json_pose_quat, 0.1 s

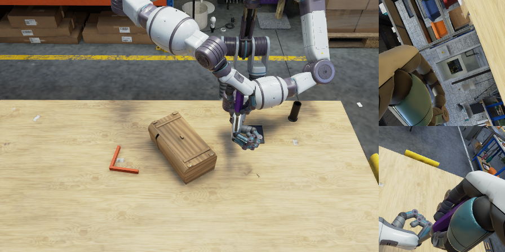R 668 -135 379, 0 -1 -100, 37 93 -1, 19, tips 22 37 153, 33 77 155, 9 78 154. L 703 -36 196, 63 76 -12, -77 62 -14, 0, tips 24 -51 133, 28 -65 135, 9 -55 86. Base. Camera 1587 -331 1260, -68 1 -73, 1 100 1
{"right": {"position": [0.668, -0.135, 0.379], "rotation": [0.001, 0.191, 0.982, -0.005], "gripper": 0.019, "thumb": [0.022, 0.037, 0.153], "index": [0.033, 0.077, 0.155], "middle": [0.009, 0.078, 0.154]}, "left": {"position": [0.703, -0.036, 0.196], "rotation": [0.617, -0.365, 0.655, 0.239], "gripper": 0.000, "thumb": [0.024, -0.051, 0.133], "index": [0.028, -0.065, 0.135], "middle": [0.009, -0.055, 0.086]}, "base": [0.000, 0.000, 0.000]}

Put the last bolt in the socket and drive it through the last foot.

{"right": {"position": [0.654, -0.180, 0.375], "rotation": [-0.003, 0.169, 0.986, -0.005], "gripper": 0.005, "thumb": [0.023, 0.053, 0.149], "index": [0.032, 0.070, 0.153], "middle": [0.009, 0.069, 0.151]}, "left": {"position": [0.691, -0.046, 0.198], "thumb": [0.024, -0.046, 0.134], "index": [0.028, -0.070, 0.135], "middle": [0.008, -0.055, 0.089]}}
